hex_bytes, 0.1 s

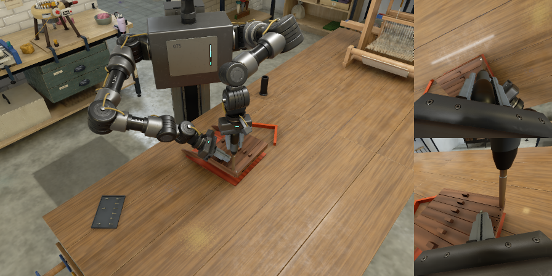R 57 917 910, 81 57 -14, -17 0 -98, 2. L 80 794 857, 0 100 0, -98 0 -17, 35. Base. Camera 1008, -2 66 75, 100 3 0

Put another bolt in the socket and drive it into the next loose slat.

800800800800800800FFF800800800800800800C6A800800800
